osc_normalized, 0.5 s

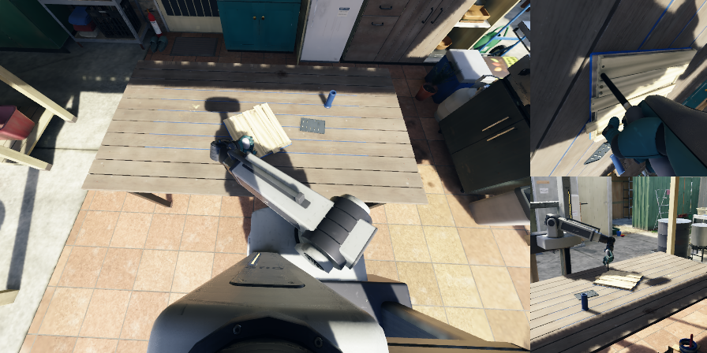R 456 218 115, 14 -95 -28, 72 29 -63, 0, tips 37 65 102, 19 32 73, 5 29 74, -8 26 69, -19 28 64. Base. Camera 4 176 884, 37 1 -93, 3 -100 0

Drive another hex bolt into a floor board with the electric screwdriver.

[0.000, 0.000, 0.000, 0.000, 0.000, 0.000, 1.00, 0.000, 0.000, 0.000, 0.000, 0.000, 0.000, 0.000, 0.000, 0.000, 0.000, 0.000, 0.000, 0.000, 0.000, 0.000, 0.000, 0.000, 0.000]
